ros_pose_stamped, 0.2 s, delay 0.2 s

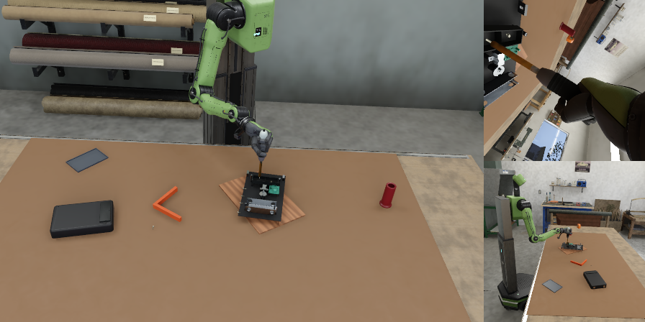R 602 -317 987, 77 -63 -10, 64 77 -2, 0, tips 35 64 103, 20 37 68, 6 37 67, -9 34 61. Base. Camera 1659 -1142 1953, -65 46 -60, 55 84 4
pose: {position: {x: 0.6023, y: -0.3165, z: 0.9868}, orientation: {x: 0.243, y: 0.701, z: -0.234, w: 0.628}}
gripper: {position: 0.0000}
thumb: {thumb_x: 0.0349, thumb_y: 0.0635, thumb_z: 0.1028}
index: {index_x: 0.0202, index_y: 0.0374, index_z: 0.0683}
middle: {middle_x: 0.0057, middle_y: 0.0371, middle_z: 0.0674}
ring: {ring_x: -0.0094, ring_y: 0.0342, ring_z: 0.0615}
base: {forward: 0.0000, left: 0.0000, turn_left: 0.000}

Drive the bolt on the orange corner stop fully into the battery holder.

pose: {position: {x: 0.6021, y: -0.3152, z: 0.9815}, orientation: {x: 0.245, y: 0.702, z: -0.234, w: 0.627}}
thumb: {thumb_x: 0.0341, thumb_y: 0.0647, thumb_z: 0.1024}
index: {index_x: 0.0207, index_y: 0.0444, index_z: 0.0578}
middle: {middle_x: 0.0058, middle_y: 0.0451, middle_z: 0.0574}
ring: {ring_x: -0.0102, ring_y: 0.0441, ring_z: 0.0543}
